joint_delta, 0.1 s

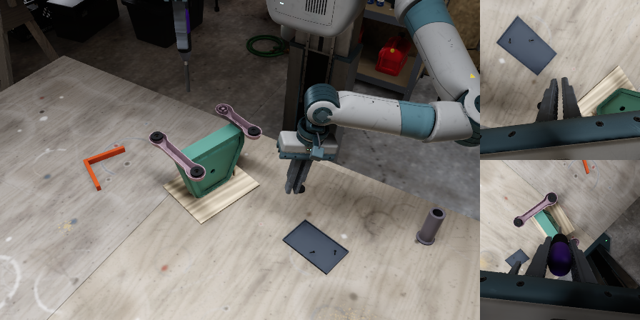R joints 113 31 -90 106 -68 96 -45, 539 -114 464, 1 0 -100, -86 -52 0, 33. L joints 60 46 -67 114 -111 89 101, 562 210 161, 9 -12 -99, 61 -77 15, 9. Torso joints 775. Base. Camera 1258 484 976, -61 -37 -70, -53 85 0

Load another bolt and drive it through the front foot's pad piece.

R501500500499501501500490 L450517534468472469693501 B500500500
